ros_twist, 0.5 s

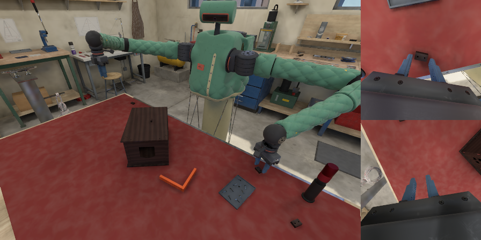R 675 -435 1082, 0 0 -100, -8 100 0, 26. L 466 562 789, 0 0 -100, -51 -86 0, 43. Base. Camera 1141 603 1434, -63 -53 -56, -65 76 1

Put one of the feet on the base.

right_twist: {linear: {x: -0.001, y: 0.000, z: 0.001}, angular: {x: 0.00, y: 0.00, z: 0.00}}
right_gripper: {position: 0.026}
left_twist: {linear: {x: 0.001, y: -0.001, z: -0.024}, angular: {x: 0.00, y: 0.00, z: 0.00}}
left_gripper: {position: 0.043}
cmd_vel: {linear: {x: 0.000, y: 0.000}, angular: {z: 0.000}}
